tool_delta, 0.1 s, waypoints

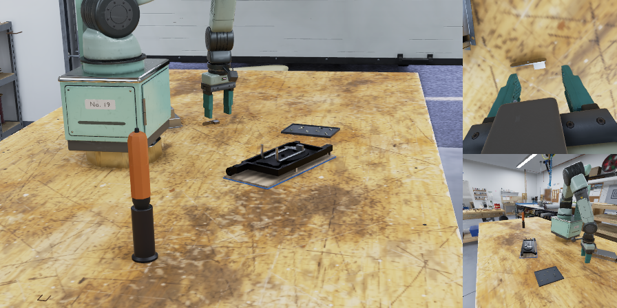R -52 530 2124, -5 100 5, 77 0 63, 63. Camera 570, -1 30 95, 100 2 0

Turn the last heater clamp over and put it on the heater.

R499500509500501500497
